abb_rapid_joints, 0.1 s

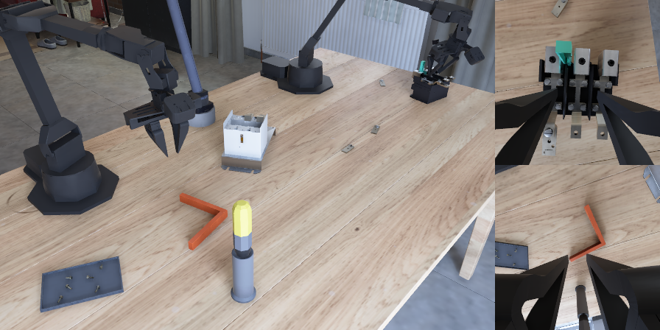R joints 20 -13 111 -1 76 34, 350 -366 189, 10 3 -99, 23 97 5, 22. L joints -22 31 72 -9 92 -34, 464 668 96, -28 6 -96, 22 98 0, 49. Camera 1019 -832 664, -59 60 -54, 72 69 -1
T_ROB_R: MoveAbsJ [20.2,-13.2,111.3,-0.7,75.9,33.7], vmax, fine, tool0;
T_ROB_R: g_MoveTo 22.2;
T_ROB_L: MoveAbsJ [-21.9,30.7,71.6,-9.4,91.6,-33.6], vmax, fine, tool0;
T_ROB_L: g_MoveTo 48.6;

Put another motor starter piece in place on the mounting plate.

T_ROB_L: MoveAbsJ [-21.9,30.8,72.9,-9.6,90.4,-33.3], vmax, fine, tool0;
